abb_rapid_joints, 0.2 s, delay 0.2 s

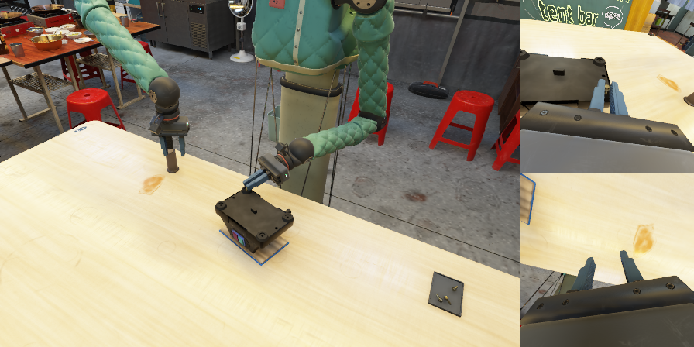R joints 90 44 -120 119 -106 64 49, 614 -165 182, 0 0 -100, 50 -87 0, 46. L joints -21 8 -11 124 -150 32 -28, 576 99 130, 84 -45 -30, -48 -88 -1, 11. Torso joints 850. Camera 1282 542 797, -70 -40 -60, -50 86 2
T_ROB_R: MoveAbsJ [90.2,43.6,-120.2,118.6,-105.9,63.8,48.8], vmax, fine, tool0;
T_ROB_R: g_MoveTo 45.5;
T_ROB_L: MoveAbsJ [-20.8,8.2,-11.0,124.0,-149.7,32.3,-27.8], vmax, fine, tool0;
T_ROB_L: g_MoveTo 10.5;
Set_torso [850.3];

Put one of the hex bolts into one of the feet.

T_ROB_R: g_MoveTo 46.1;
T_ROB_L: MoveAbsJ [-20.9,8.4,-11.0,123.8,-149.5,31.9,-28.0], vmax, fine, tool0;
T_ROB_L: g_MoveTo 0.0;
